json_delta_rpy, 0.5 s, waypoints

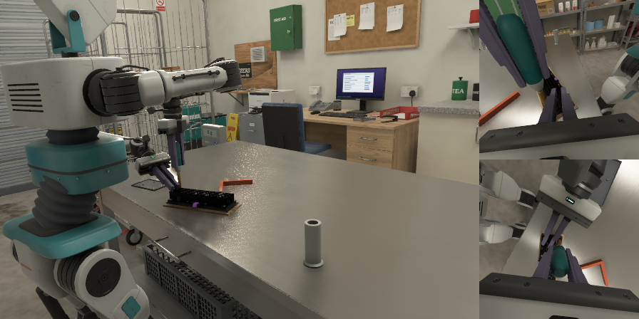R 406 -14 143, 0 0 -100, 98 18 0, 30. L 368 -19 66, -15 -87 -46, -98 17 0, 12. Base. Camera -490 -983 472, 77 59 -25, 59 -80 -6

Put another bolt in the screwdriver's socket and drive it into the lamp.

{"right": {"position": {"x": 0.0, "y": -0.3, "z": 8.8}, "rotation": {"roll": 0.1, "pitch": 0.0, "yaw": 0.0}, "grip": 0.00}, "left": {"position": {"x": -0.6, "y": 0.5, "z": -2.8}, "rotation": {"roll": 0.4, "pitch": 0.2, "yaw": 0.0}}}
